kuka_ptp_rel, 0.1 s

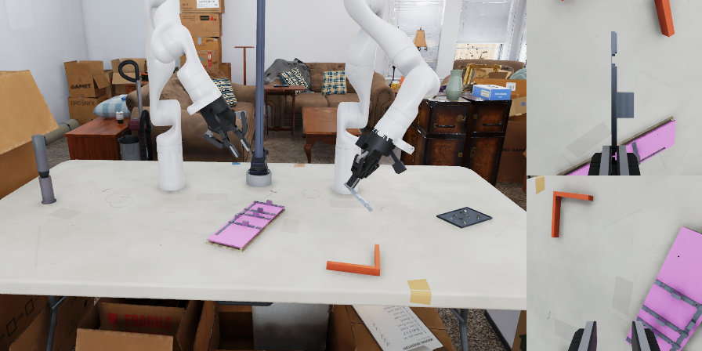R joints 18 20 -1 96 -36 58 0, 466 -28 278, 0 53 -85, 0 -85 -53, 26. L joints 6 27 31 110 -48 68 2, 468 288 186, 6 -52 -85, 76 -53 38, 3. Camera 1581 91 585, -94 -4 -33, -5 100 0

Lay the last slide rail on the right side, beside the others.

L: PTP_REL {A1 0.31, A2 -1.05, A3 -1.73, A4 1.69, A5 -1.64, A6 -0.88, A7 3.49}
L: GRIP(0.0)
